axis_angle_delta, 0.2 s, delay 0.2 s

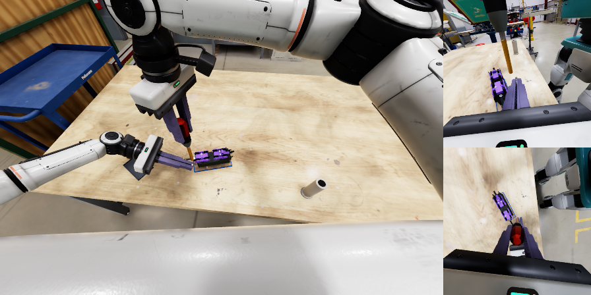R 400 91 283, 0 0 -100, -89 46 0, 30. L 392 106 104, -16 -91 -38, -98 18 0, 2. Base. Head -2 56. Camera 141 -3 592, 56 -2 -83, -4 -100 0

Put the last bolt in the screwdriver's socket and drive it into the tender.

right position: 0.0 0.0 0.1; gripper: 2.0
left position: 0.0 -0.2 0.5; rotation: -1.00 0.04 0.00 0.5; gripper: 0.0
base: 0.0 0.0 0.0
